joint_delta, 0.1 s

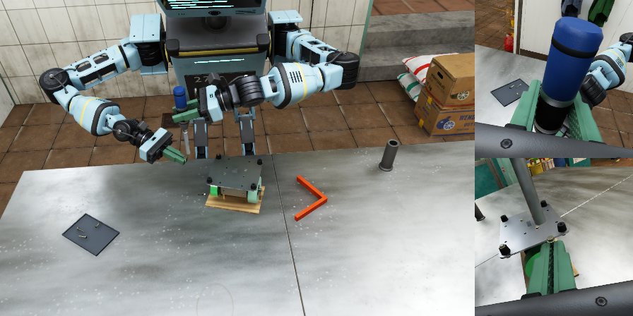R joints 103 68 -92 125 43 -2 -148, 505 -136 155, 52 83 -22, 85 -53 -2, 3. L joints 129 24 -89 97 -44 23 -40, 512 -126 331, 3 -97 -25, -100 -3 0, 31. Torso joints 345. Base. Camera 1383 -8 948, -74 3 -67, 7 100 -3

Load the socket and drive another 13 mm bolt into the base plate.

R537480467489499509496497 L500500500501500500500469
